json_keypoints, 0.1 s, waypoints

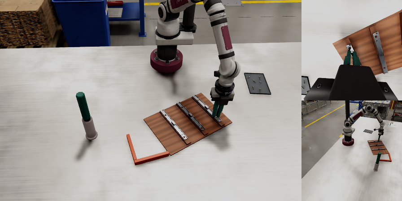R 398 177 793, -1 -1 -100, -2 -100 1, 6. Camera 1082 -115 1591, -70 2 -72, 3 100 0
{"arm": {"points": [398.9, 177.8, 913.0, 398.1, 190.1, 792.9, 397.6, 163.9, 793.1]}}

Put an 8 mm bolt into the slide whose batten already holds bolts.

{"arm": {"points": [397.6, 179.1, 913.6, 397.0, 188.4, 793.5, 396.6, 168.3, 793.7]}}
